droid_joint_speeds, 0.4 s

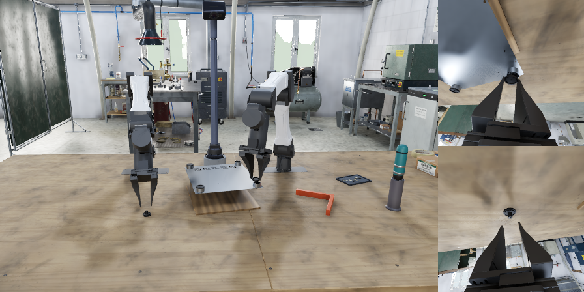R joints 9 13 112 22 90 0, 464 -232 41, 54 10 -84, -17 99 0, 30. L joints 26 23 78 60 90 0, 432 120 113, 29 -15 -95, 44 90 -1, 26. Camera 1451 -45 502, -96 4 -27, 4 100 0

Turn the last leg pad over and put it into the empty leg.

[0.00, 0.05, 0.08, -0.13, 0.00, 0.04, 0.64, 0.00, 0.00, 0.00, 0.00, 0.00, 0.00, 0.68]
